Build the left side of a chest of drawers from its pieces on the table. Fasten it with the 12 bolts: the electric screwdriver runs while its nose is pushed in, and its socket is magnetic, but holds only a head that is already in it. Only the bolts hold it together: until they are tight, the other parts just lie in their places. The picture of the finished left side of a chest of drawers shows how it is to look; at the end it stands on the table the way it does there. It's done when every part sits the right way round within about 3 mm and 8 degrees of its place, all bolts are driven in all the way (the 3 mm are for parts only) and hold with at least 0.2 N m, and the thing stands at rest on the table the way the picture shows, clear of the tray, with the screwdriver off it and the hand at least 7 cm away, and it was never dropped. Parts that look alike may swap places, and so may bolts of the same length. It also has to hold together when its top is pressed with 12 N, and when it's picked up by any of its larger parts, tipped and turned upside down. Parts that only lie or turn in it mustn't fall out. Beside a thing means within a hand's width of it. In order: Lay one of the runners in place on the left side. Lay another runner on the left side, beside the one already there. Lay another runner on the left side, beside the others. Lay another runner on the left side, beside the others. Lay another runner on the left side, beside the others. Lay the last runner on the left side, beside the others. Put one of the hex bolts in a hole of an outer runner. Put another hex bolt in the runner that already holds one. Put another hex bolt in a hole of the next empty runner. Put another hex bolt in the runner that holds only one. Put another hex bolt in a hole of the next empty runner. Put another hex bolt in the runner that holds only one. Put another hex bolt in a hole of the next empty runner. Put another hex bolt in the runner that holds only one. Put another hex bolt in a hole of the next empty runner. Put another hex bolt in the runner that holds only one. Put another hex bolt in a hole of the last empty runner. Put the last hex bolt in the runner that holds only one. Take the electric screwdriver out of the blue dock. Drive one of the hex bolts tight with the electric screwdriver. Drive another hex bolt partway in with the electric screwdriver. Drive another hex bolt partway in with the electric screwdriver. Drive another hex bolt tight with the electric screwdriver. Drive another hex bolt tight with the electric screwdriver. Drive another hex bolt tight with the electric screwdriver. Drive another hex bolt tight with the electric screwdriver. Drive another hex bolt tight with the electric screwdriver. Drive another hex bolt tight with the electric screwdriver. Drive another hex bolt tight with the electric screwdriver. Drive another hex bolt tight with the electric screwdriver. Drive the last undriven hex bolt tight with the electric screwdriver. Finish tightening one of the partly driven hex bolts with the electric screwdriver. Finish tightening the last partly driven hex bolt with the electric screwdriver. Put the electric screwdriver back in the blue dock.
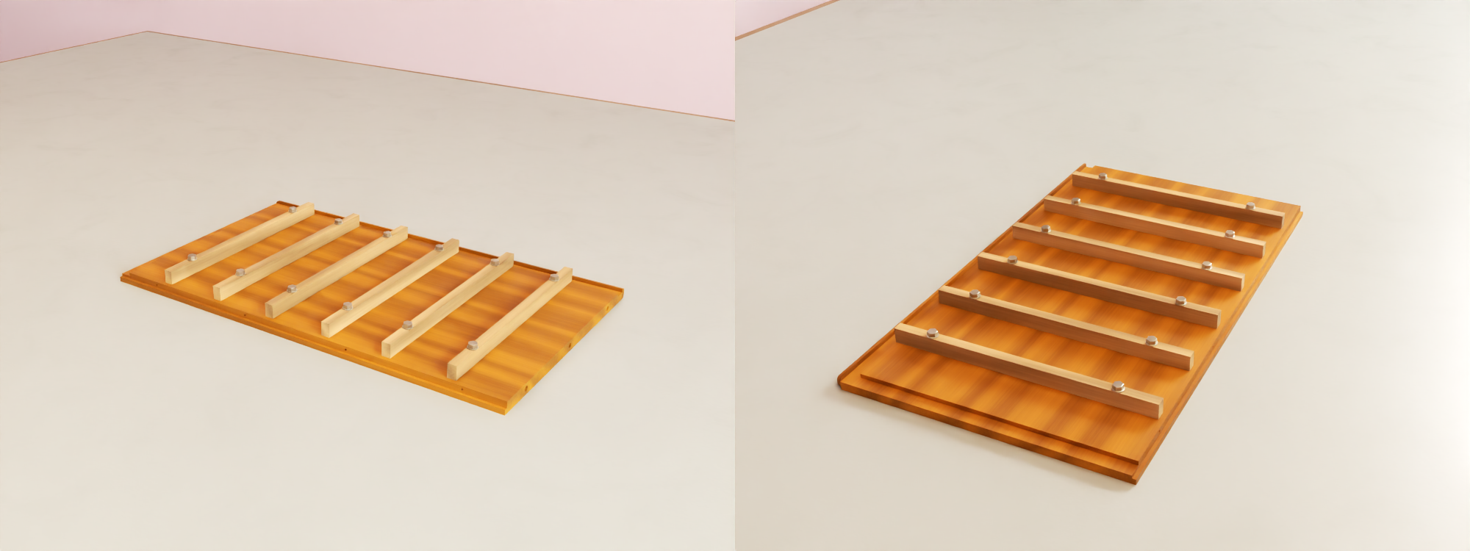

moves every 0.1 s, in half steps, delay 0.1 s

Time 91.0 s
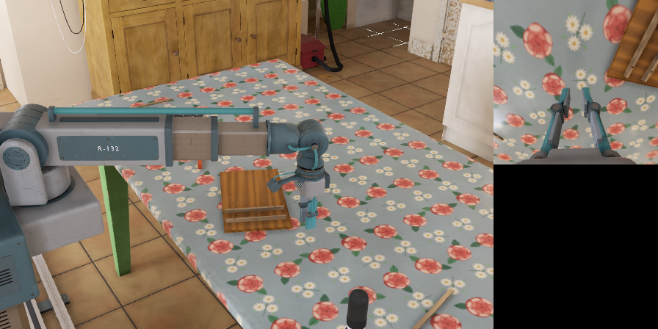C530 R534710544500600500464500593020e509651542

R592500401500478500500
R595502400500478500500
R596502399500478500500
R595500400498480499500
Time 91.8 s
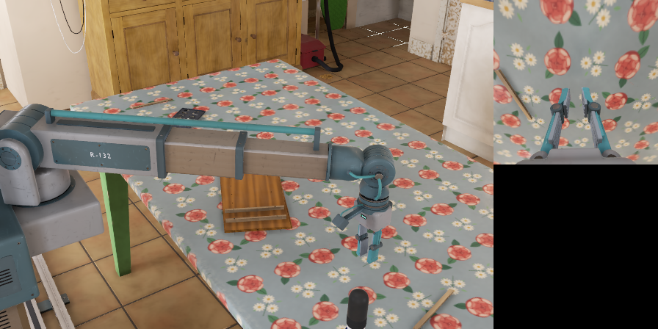C530 R565710511500600500442500582020e541651514

R588498403501480498500
R581498410501480498500
R571498423500482500500
R564498430498484499500
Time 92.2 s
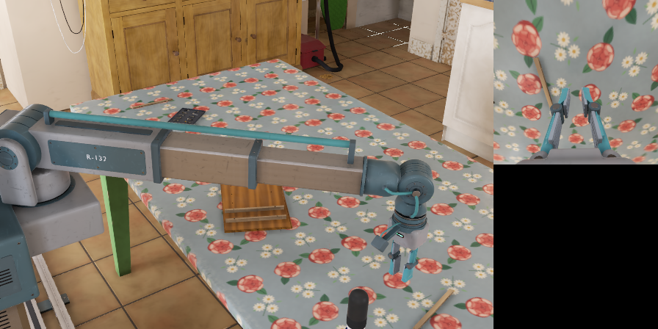C530 R580709494500600501433499574020e556651499

R554500445498488499500
R544502455498490499500
R529502469
hold
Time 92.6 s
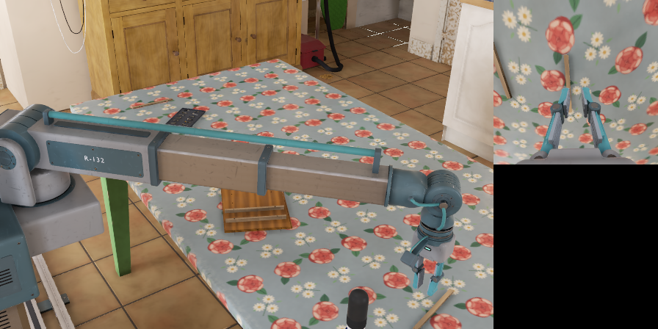C530 R589709484500600501427500568020e565651490

R506500495
hold
hold
hold
R500500500
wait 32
R502502501
R508510506
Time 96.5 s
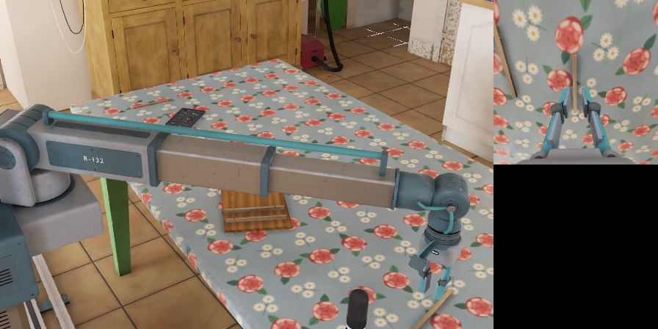C530 R591709482500600500426500567020e567651488

R514520512500502500500
R520534517500504500500
R522544518
R517550514500504500500
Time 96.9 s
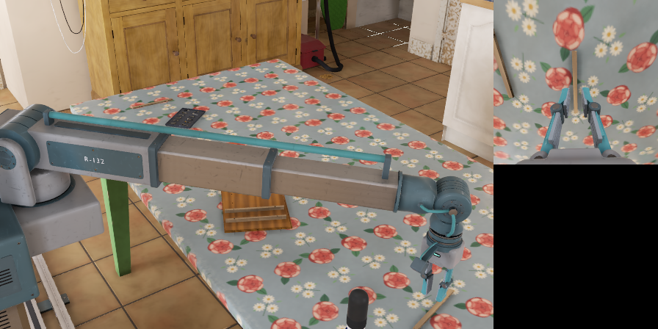C530 R593713484500600500427500568020e569654489

R512550511
R505548506
R505542503
R502534501
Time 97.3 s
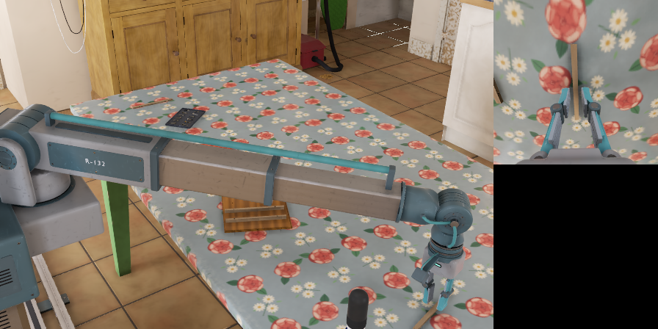C530 R595721486500600500428500569020e572661491

R502524501
R500516500
hold
R500502500
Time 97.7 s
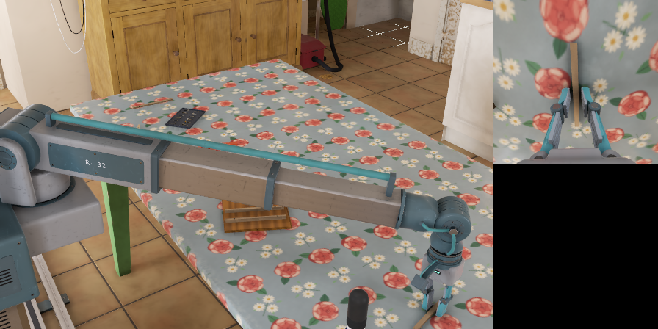C530 R596725486500600500428500569020e572665491

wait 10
R500500500500500500487
hold
hold
hold
hold
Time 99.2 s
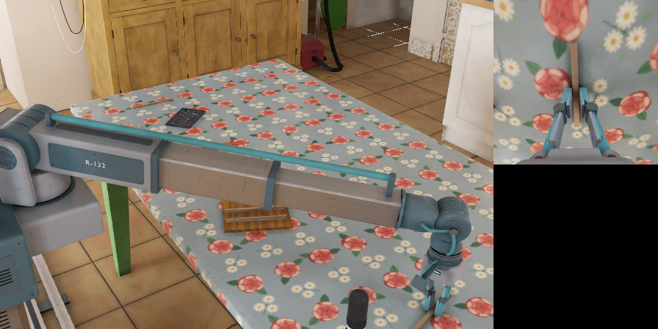C530 R596725486500600500428500569009e572665491

hold
R500500500500500500497
R500500500500500500497
hold
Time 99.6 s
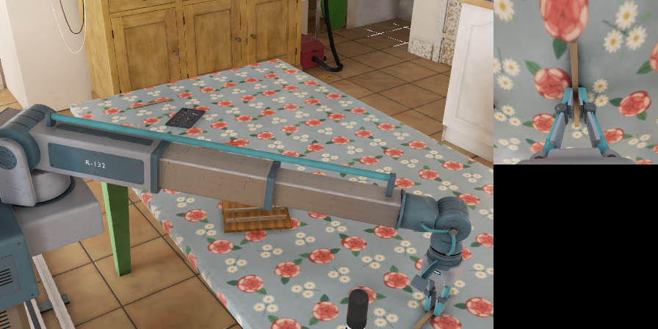C530 R596725486500600500428500569009e572665491

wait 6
R500496500
R500484500
R498470503
R490456515500502500500
R480448532
